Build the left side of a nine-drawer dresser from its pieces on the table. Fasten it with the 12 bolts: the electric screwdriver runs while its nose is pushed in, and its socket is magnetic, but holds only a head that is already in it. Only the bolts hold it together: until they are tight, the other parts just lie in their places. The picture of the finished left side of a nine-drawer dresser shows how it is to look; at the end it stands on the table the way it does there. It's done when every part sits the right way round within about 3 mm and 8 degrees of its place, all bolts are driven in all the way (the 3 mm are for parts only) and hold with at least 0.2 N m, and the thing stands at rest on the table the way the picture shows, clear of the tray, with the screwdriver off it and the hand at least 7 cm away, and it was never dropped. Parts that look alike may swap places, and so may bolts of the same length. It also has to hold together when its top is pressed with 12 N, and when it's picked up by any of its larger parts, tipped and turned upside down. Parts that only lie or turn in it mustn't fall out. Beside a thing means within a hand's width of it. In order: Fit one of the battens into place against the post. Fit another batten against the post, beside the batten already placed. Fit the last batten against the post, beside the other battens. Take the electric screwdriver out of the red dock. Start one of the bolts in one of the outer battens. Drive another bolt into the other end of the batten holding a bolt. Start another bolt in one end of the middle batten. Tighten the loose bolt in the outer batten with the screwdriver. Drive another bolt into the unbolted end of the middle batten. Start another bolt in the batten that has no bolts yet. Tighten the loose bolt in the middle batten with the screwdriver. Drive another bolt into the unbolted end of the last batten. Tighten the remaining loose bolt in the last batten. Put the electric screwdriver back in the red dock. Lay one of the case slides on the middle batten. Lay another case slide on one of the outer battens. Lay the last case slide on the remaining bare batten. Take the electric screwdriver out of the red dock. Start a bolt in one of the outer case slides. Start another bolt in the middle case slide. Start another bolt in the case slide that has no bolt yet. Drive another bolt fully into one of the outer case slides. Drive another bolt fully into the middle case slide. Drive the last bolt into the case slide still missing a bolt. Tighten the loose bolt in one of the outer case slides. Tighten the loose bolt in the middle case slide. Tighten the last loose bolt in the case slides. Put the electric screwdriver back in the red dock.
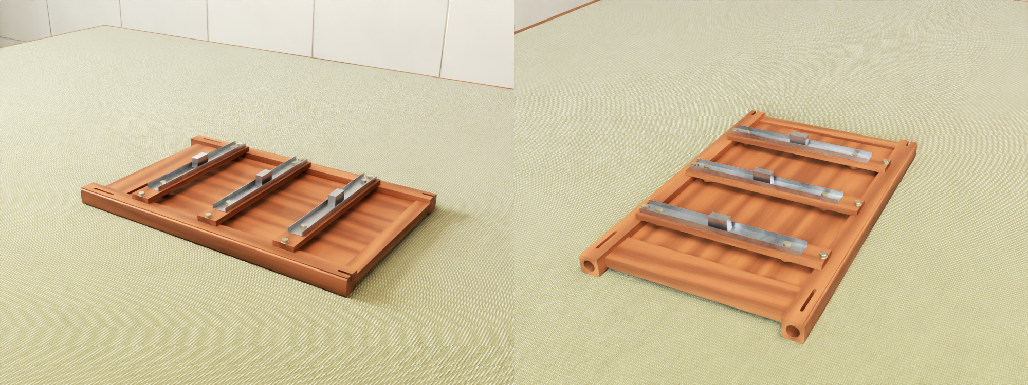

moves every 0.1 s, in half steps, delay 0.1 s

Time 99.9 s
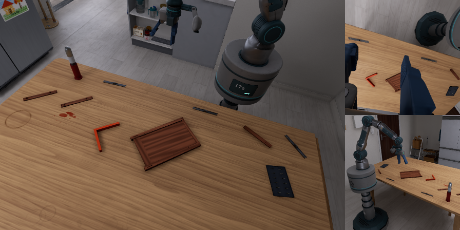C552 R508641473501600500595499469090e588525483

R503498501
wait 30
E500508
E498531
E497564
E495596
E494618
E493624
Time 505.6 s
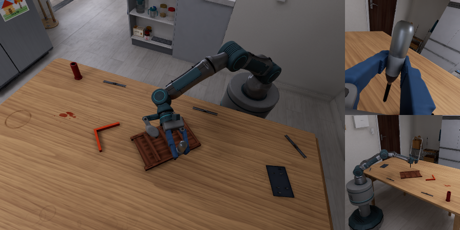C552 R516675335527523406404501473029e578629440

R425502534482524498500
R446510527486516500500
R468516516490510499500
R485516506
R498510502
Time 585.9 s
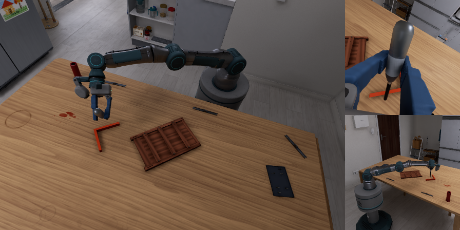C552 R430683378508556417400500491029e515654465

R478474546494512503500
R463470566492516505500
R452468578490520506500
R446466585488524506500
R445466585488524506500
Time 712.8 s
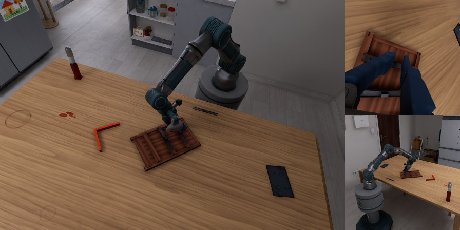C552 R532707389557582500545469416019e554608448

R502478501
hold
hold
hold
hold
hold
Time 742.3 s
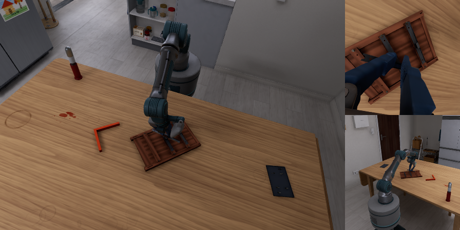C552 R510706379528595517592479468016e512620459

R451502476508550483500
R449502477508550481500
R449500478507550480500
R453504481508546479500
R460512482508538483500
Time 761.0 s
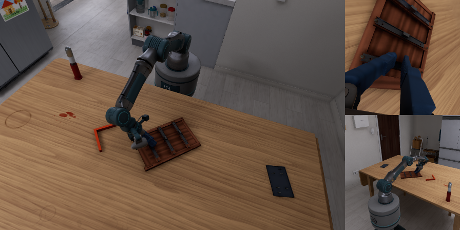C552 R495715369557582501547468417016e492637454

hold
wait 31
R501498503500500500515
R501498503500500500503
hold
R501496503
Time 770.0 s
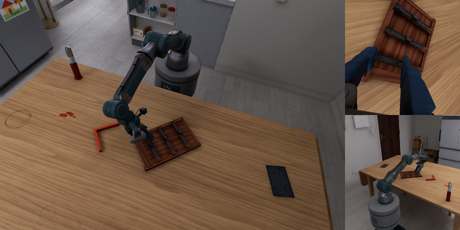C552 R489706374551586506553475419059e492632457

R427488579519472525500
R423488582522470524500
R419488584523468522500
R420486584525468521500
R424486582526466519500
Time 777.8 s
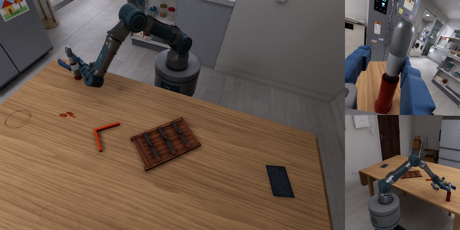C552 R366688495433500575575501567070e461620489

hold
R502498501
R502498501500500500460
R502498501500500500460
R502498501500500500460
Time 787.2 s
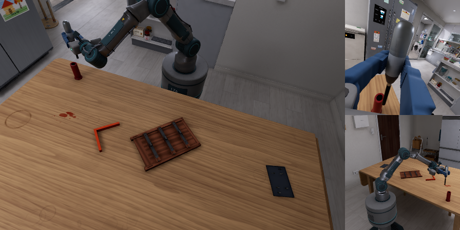C552 R381647488433499574574501567029e490602492

B506559501
B506563501
B506567501
B507569501
B507571501
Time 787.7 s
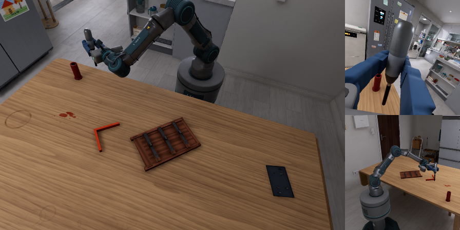C552 R411647475433499574574500567029e520602479

B507571501
B507571501
B507570502
B506569502
B506566501
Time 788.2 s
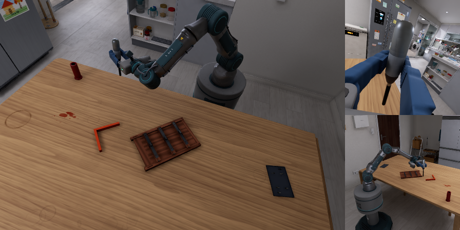C552 R446647458433499574574500567029e555602463

B506562500
B506557501
B505552501
B504547501
B504541500
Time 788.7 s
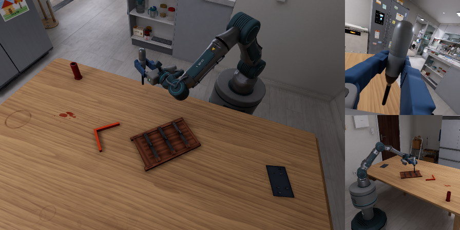C552 R476647444432499574574500568029e585602449

B504533500
B503526500
B501518501
B501511501
hold
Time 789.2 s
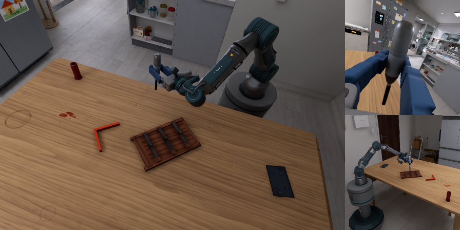C552 R492647437432499574574500568029e601602443

hold
hold
hold
hold
hold
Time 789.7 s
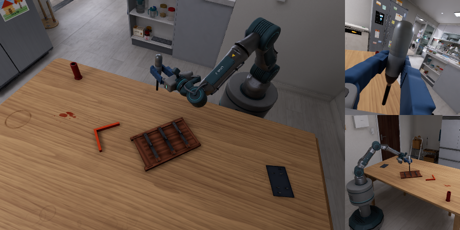C552 R493647437432499574573500568029e602602442

hold
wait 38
R504496501
R514500494499500499500
R525504485497500494500
R544510470494500492500
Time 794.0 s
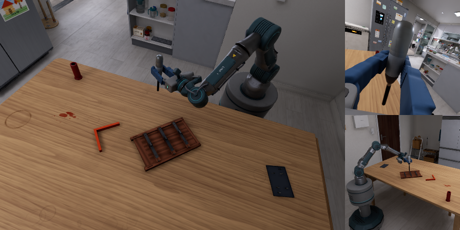C552 R494648436432501573573500568029e603602442

R557514460493500488500
R565518452490498485500
R566522450489498483500
R569524450489498483500
R568524450491500481500
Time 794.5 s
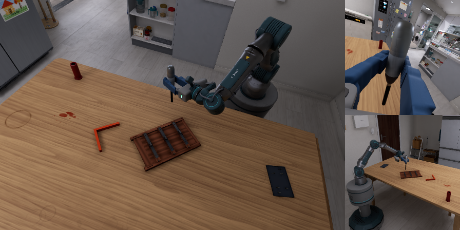C552 R510654423432515572572496569029e610599439

R569524451491498481500
R570528452490498482500
R571528451490496482500
R568528447490496482500
R565528444489496480500
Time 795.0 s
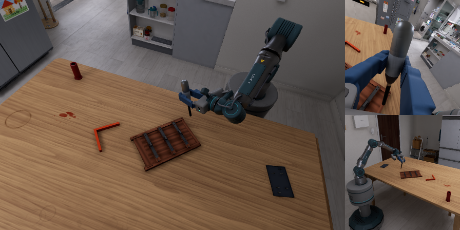C552 R528662409434532568568489572029e619597435

R563528444491496479500
R564526442492494479500
R567526443491494480500
R571528440491494480500
R569532438491492479500
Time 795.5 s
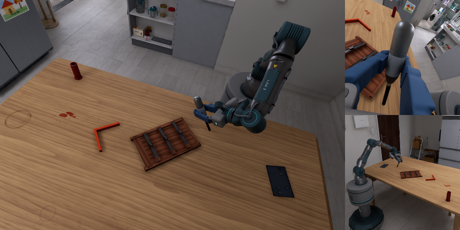C552 R546670393438549561562483577029e625597431

R569532437492492479500
R568532438492492479500
R570534437492492479500
R569536435492492477500
R570538431492490477500
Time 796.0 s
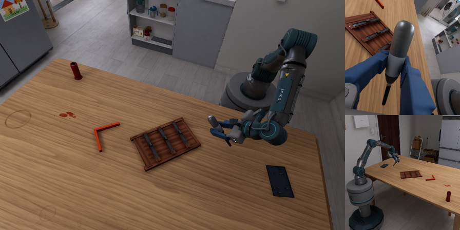C552 R564680376445564553552476582029e630600424

R569538432492490479500
R569538432492490479500
R570538431494490476500
R571538433492488477500
R572538432493488477500
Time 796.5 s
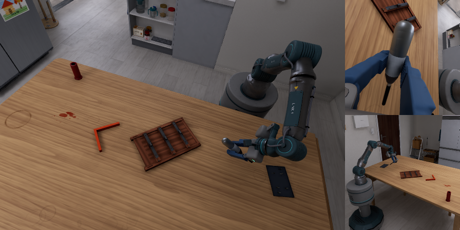C552 R583691357455577545539472588029e635606415

R574538430493488477500
R574542428494488477500
R575542427493488477500
R571540431494488479500
R557544445493490483500
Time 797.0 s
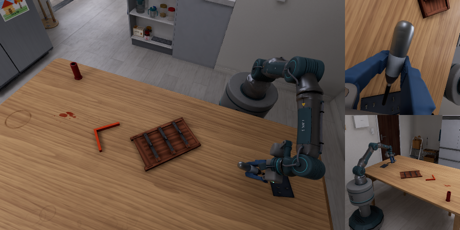C552 R603703338467587536522470593029e639616405

R540546461495494487500
R522536480496496493500
R508524492497498497500
R502510502
hold
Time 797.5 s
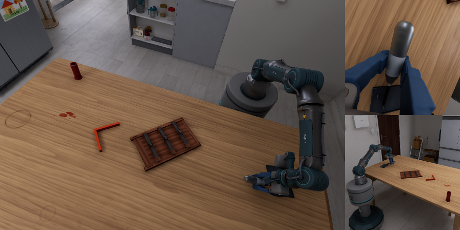C552 R611713330473590533515470594029e642624399

hold
hold
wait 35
R500496502
R508498500
R517500503
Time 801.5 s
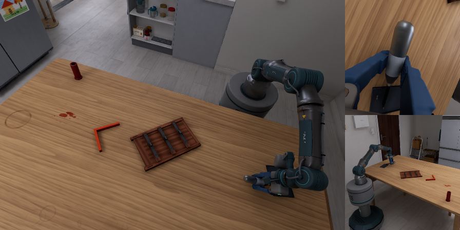C552 R611713330473591533515471594029e642624399

R525504503
R527508502
R521510504
R509508504
R505502503500500498500
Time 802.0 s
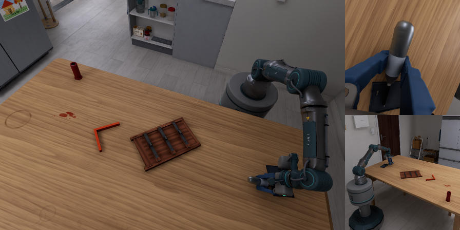C552 R617716330473590533515471594029e644624399

hold
R502496502
R505496503
R505498503
R507496503
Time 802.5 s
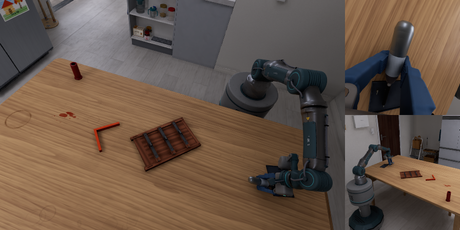C552 R618716331473591533515470594029e645624399

R509496502
R511494504
R511496504
R509496502
R505496503
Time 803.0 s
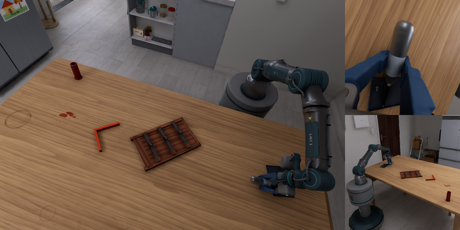C552 R621716331473591533515471594029e646624399

R501496504
R499496504
R499496504
R501496504
hold
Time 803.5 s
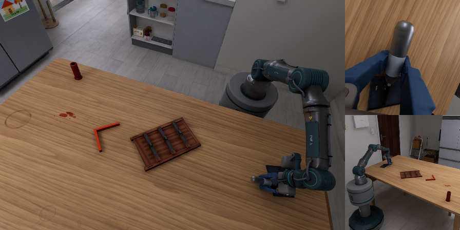C552 R621716331473591533515470594029e646623399

R502498502
R502498502
hold
hold
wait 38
R500492502
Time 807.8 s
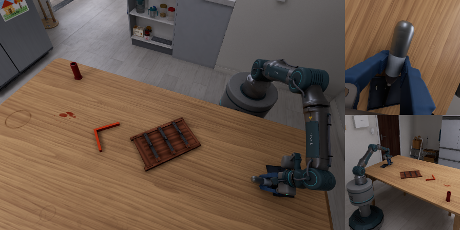C552 R621716331474591533515471594029e646623399

R498488502500500502500
R493470504
R487450507500502502500
R473436516501504506500
R457432526505506511500
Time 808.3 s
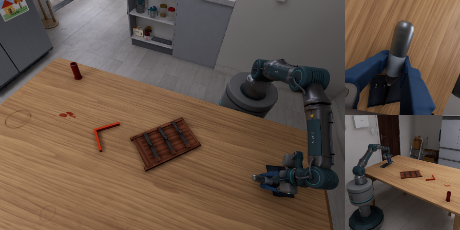C552 R620711332473590533516470594029e646622400

R437438539506508519500
R424446551508512525500
R418456559511514528500
R419460557511512530500
R419464555510512532500
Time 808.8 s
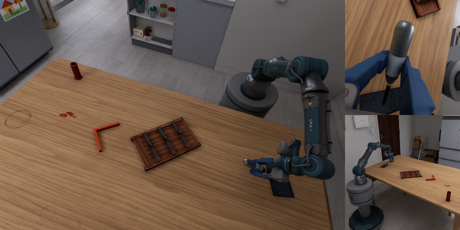C552 R603696342461582542530469590029e642615406

R419462553511512532500
R421462551512510532500
R425462549510510530500
R429462547509508531500
R427466548509508531500
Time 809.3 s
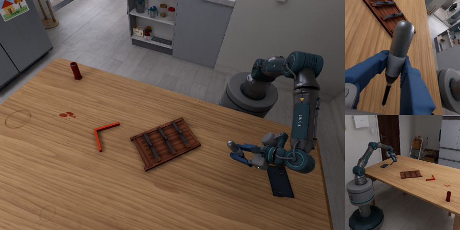C552 R581687356445564554548472583029e637613409

R428468545508506532500
R428470540509506531500
R431472536509504531500
R431478537508504532500
R431478541509502532500
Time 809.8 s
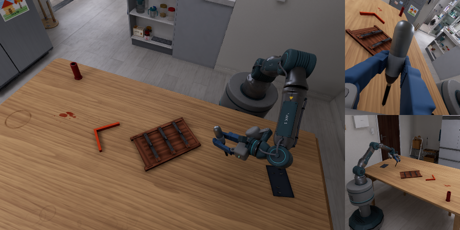C552 R562679367433541562560481578029e631613410

R431480541508500530500
R432482539508500528500
R434486537507498529500
R437490535507498529500
R442494533507498527500
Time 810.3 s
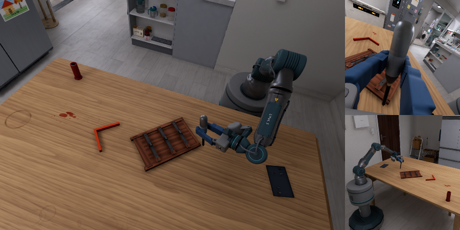C552 R543675377426517565564493576029e623615411

R453504527505498521500
R468514520504498515500
R483518511
R494516505500498503500
R501508502
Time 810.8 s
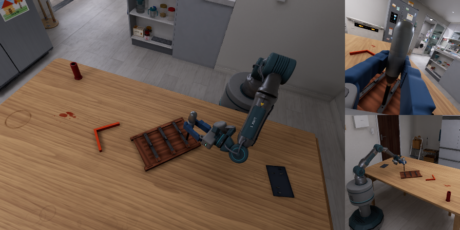C552 R531678383423501564564500577029e616620410

hold
hold
hold
hold
hold
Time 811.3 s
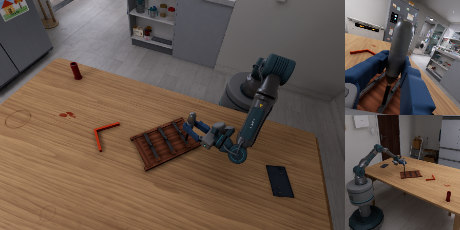C552 R531679384423501563563500577029e616620410

hold
hold
hold
hold
hold
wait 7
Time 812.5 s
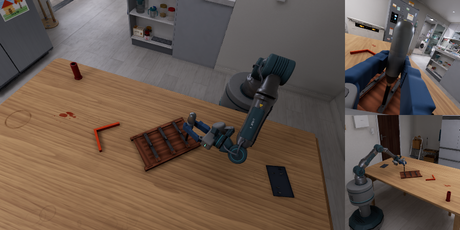C552 R531679383423501563563500577029e616620410

hold
hold
hold
hold
hold
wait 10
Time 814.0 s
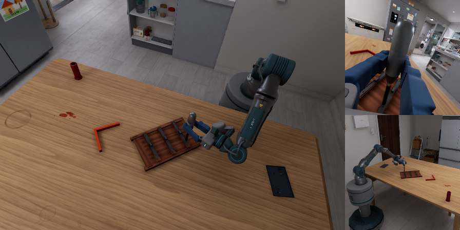C552 R531679383423501563563500577029e616620410

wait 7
R503498503
R501502504
R501502504
R503500503
hold
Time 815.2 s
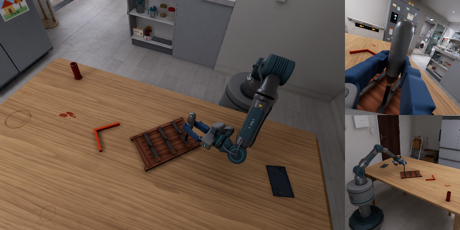C552 R531680384423501563563500577029e616620410

R503498500
R501500502
R501500502
R501498502
hold
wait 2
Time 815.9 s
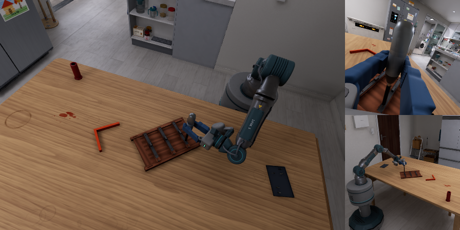C552 R531681384423501563563500577029e616621410

R503498500
R503500500
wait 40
R503496503
hold
R503498503
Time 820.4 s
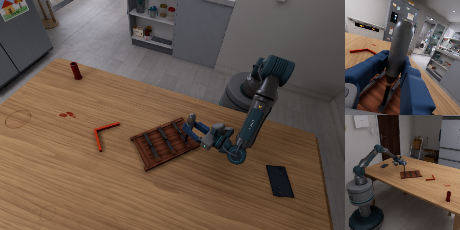C552 R531681384423501563563500577029e616621409

R501500502
R501502502
hold
hold
R501498502
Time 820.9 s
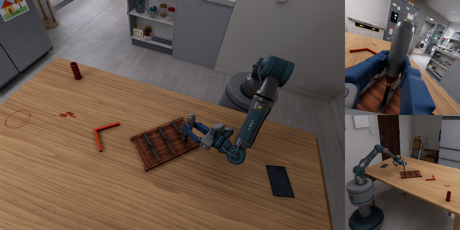C552 R531682384423501563563500577029e615622409

hold
hold
R504498502
hold
R503500500
hold
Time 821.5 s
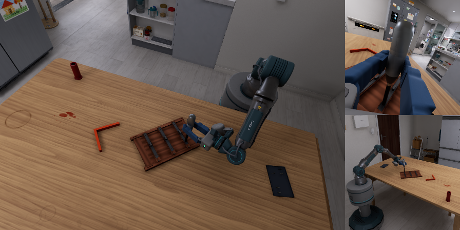C552 R531683384423502563563501577029e615622409

R501500502
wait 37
R501500502
R501502502
R501504502
R500504503
R501504502
hold
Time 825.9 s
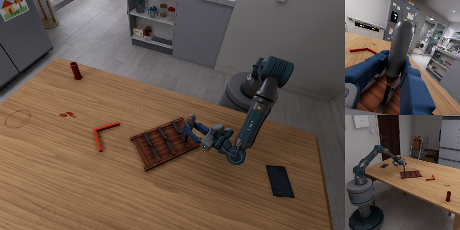C552 R531683384423502563563501577029e615622409

hold
hold
R501504502
hold
hold
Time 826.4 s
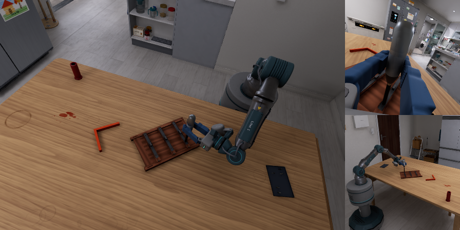C552 R531683384423502563563501577029e615622409

hold
hold
hold
hold
hold
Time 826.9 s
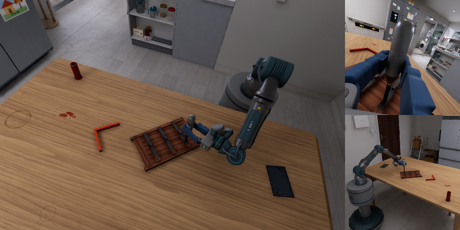C552 R531683384423501563563501577029e615622409

R501500502
R501498502
R501498502
hold
hold
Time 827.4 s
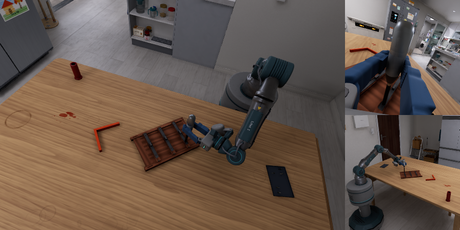C552 R531683384423501563563501577029e615622409

hold
hold
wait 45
R500500503499500498500
R497500505496500495500
R489502512492500491500
